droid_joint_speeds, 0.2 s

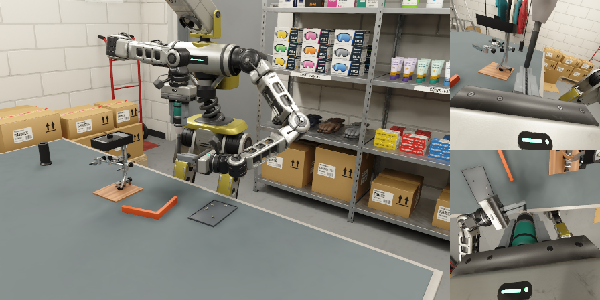R joints 100 -5 -94 82 -80 87 -94, 382 107 259, 1 -1 -100, 0 -100 1, 34. L joints 13 46 -38 89 -36 60 -108, 383 114 132, 8 -100 -1, -100 -8 0, 2. Torso joints 439. Base. Camera 1419 835 595, -83 -44 -33, -48 88 2

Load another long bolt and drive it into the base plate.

[0.02, 0.00, 0.02, -0.02, 0.02, 0.02, -0.01, 1.00, -0.02, 0.00, 0.01, 0.00, 0.02, -0.01, -0.01, 1.00, 0.000, 0.000, 0.000, 0.00]
